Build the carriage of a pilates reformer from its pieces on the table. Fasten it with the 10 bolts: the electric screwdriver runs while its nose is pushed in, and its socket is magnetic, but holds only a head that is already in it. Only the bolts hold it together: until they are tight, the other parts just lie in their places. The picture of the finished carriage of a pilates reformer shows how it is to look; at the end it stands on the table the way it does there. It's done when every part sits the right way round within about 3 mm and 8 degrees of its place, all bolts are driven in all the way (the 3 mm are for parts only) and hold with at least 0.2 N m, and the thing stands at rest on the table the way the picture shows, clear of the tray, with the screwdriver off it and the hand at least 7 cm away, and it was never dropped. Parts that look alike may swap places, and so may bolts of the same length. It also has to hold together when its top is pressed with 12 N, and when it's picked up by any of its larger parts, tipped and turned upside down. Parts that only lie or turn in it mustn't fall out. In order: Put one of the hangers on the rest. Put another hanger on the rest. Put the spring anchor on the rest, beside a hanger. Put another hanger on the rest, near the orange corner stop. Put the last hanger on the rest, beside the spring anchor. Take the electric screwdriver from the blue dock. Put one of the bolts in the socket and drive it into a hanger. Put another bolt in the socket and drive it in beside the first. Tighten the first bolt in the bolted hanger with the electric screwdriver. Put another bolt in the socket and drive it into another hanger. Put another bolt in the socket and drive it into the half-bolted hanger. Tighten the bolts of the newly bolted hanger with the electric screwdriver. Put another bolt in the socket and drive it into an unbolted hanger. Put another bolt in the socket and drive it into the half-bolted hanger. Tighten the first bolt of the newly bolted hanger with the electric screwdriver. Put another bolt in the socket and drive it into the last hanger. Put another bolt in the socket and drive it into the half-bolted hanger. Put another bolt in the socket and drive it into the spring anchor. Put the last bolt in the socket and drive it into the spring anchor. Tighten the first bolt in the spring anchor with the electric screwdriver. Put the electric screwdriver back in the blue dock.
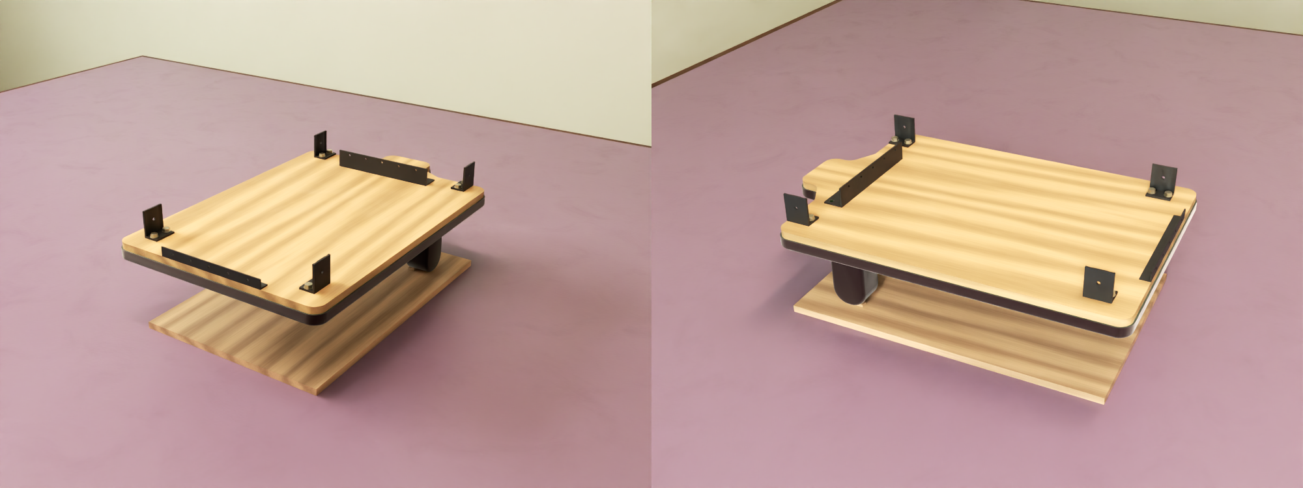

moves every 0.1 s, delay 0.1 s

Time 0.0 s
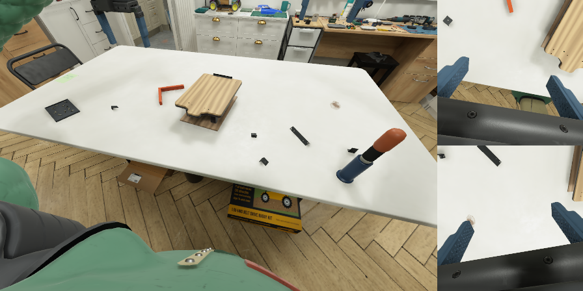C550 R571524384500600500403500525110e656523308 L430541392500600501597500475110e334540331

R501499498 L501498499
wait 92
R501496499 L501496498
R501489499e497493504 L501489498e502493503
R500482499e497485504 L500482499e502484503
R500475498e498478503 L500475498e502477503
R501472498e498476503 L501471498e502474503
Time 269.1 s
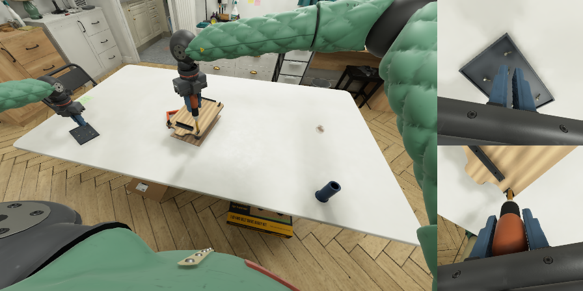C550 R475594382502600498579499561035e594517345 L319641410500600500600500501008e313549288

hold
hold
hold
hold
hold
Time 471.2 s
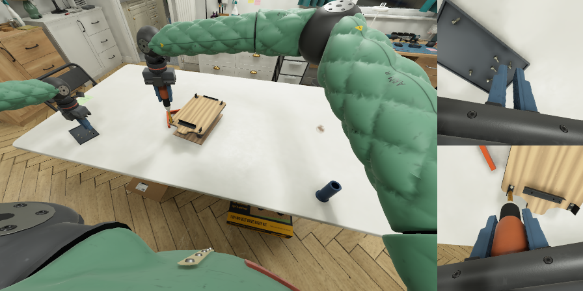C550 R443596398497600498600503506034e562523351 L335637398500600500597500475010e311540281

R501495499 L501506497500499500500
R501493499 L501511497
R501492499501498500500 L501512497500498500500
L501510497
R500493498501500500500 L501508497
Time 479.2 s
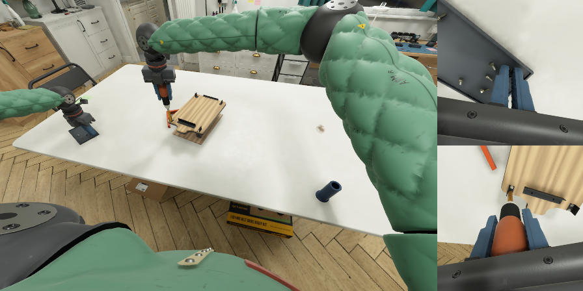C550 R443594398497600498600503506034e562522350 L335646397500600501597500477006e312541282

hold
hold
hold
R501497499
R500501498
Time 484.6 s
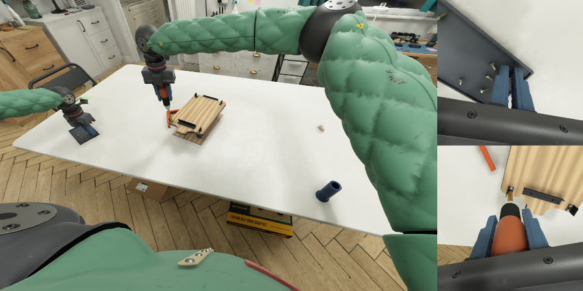C550 R443595398498600499600502506034e562522351 L335646397500600501597500477006e312542282

hold
hold
hold
hold
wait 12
R501496499
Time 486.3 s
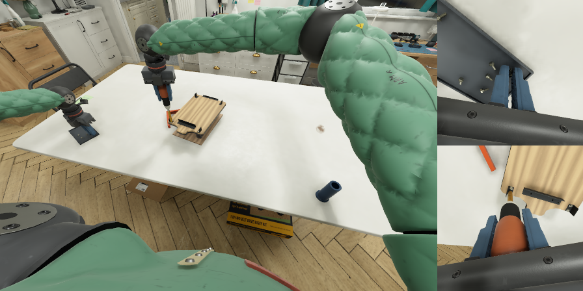C550 R443595398498600499600502506034e562522351 L335646397500600501597500477006e312542282

hold
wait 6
R500497498
R500496498
R501495498
hold
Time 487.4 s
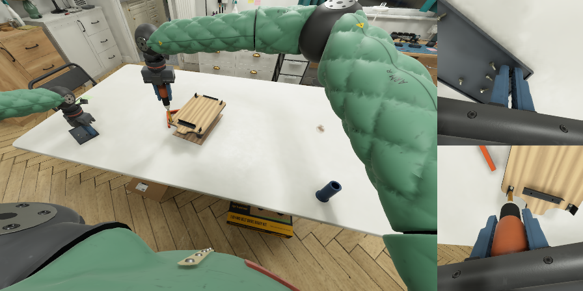C550 R443594398498600499600502506034e561522350 L335646397500600501597500477006e312541282

hold
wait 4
R501497499
R501496499
R501495499
hold
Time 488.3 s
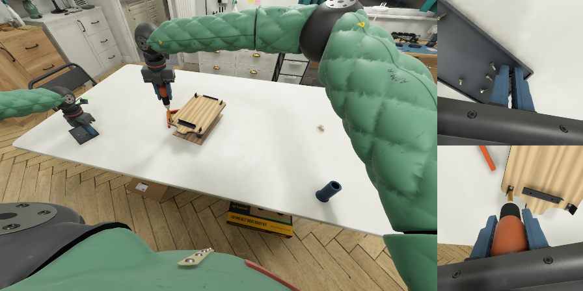C550 R443594398498600499600502506034e562522350 L335646397500600501597500477006e312541282

R501496499
hold
hold
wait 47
L501496499
L500493499
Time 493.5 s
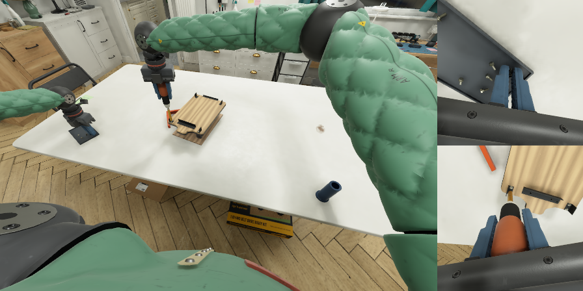C550 R443593398498600499600502506034e562521350 L335646397500600501597500477006e312541282

L500491499
L498491500
L492493502
L485495505
L480496508
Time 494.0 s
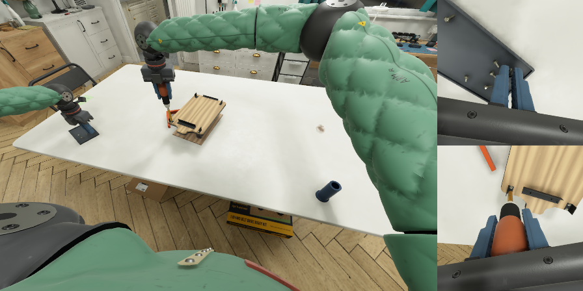C550 R443593398498600499600502506034e562521350 L333644398500600501597500477006e311541281

L479497508
L484499505500500501500
L490502502
L496503500
L499504499
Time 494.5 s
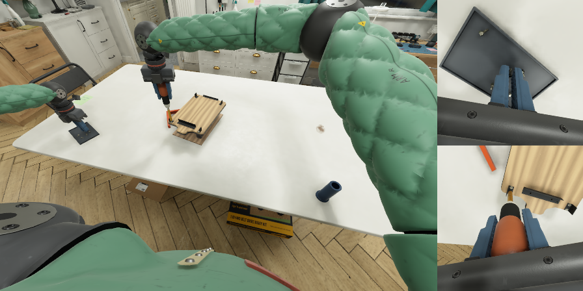C550 R443593398498600499600502506034e562521350 L325644401500600500597500477006e312543283

L500503499
L500501499500500500515
L501499499500500500505
hold
L501498499
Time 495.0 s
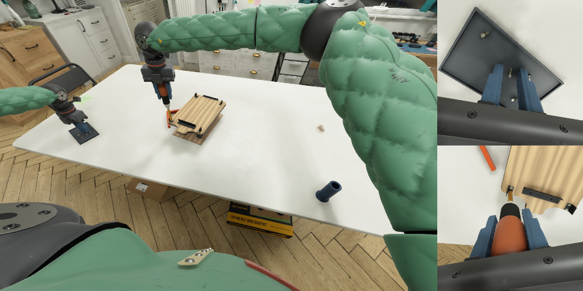C550 R443593398498600499600502506034e562521350 L324646401499600500597501477021e312544284

hold
hold
L501498500
L502498504
L502498507
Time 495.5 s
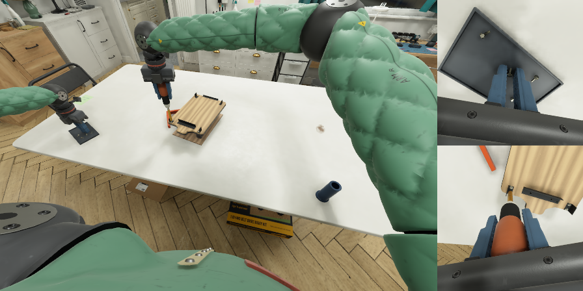C550 R443593398498600499600502506034e562521350 L324646402499600500597501477011e312544284

L502498505
hold
L500497499
L500497499500500500489
hold
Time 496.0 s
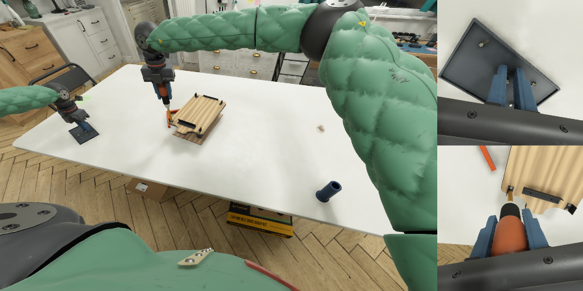C550 R443593398498600499600502506034e562521350 L325646404499600500597501477011e312546285

hold
hold
hold
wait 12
L501496499
L501493499
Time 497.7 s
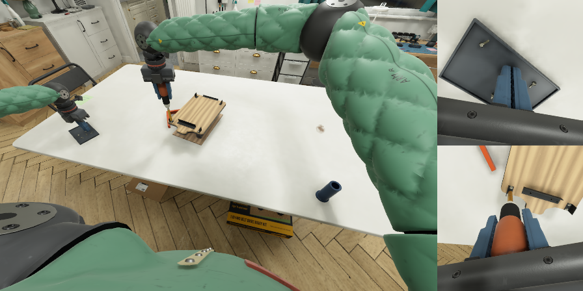C550 R443593398498600499600502506034e562521350 L325646404500600500597500477002e312546285

L505488498501498499500
L513483498501494498500
L524480498500490496500
L536480497499486493500
L544482496499482492500
